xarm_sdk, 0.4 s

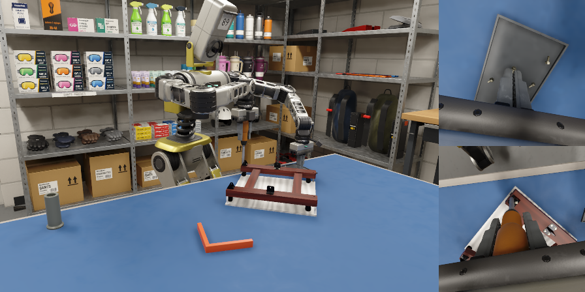R 311 -36 182, -1 0 -100, 26 97 0, 35. L 466 206 15, 0 0 -100, -29 -96 0, 2. Base. Camera 1036 -1170 507, -58 77 -26, 80 60 1
right.set_servo_cartesian([310.6, -36.4, 181.8, 179.9, -0.4, 165.2])
right.set_gripper_position(268)
left.set_servo_cartesian([465.8, 205.8, 15.0, 180.0, 0.0, -16.8])
left.set_gripper_position(13)
base.move(0.0, 0.0, 0.0)

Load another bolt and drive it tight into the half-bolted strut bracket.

right.set_servo_cartesian([310.3, -36.4, 176.1, 179.8, -0.3, 165.1])
right.set_gripper_position(2)
left.set_servo_cartesian([465.9, 205.9, 14.0, 179.9, 0.1, -16.9])
left.set_gripper_position(0)
